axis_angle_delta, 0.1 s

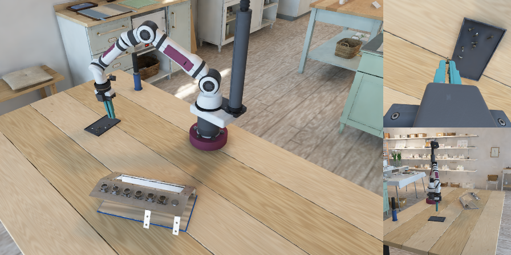R 238 -386 71, -6 5 -100, 33 -94 -7, 6. Camera 838 678 850, -59 -55 -59, -68 73 0

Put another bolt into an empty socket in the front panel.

position: 2.5 4.5 1.9; rotation: 0.34 0.48 -0.81 13.4; gripper: 0.3
